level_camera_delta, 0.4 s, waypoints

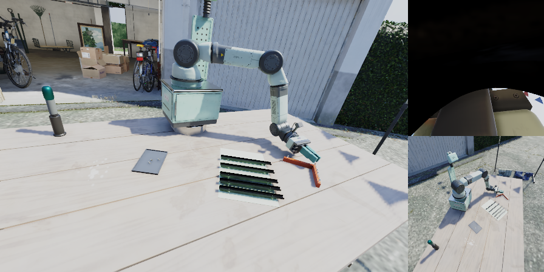R 521 400 648, 43 17 -89, 90 0 43, 11. Camera 451, 5 47 88, 99 -11 0

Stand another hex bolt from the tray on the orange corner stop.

R455469468534502514500
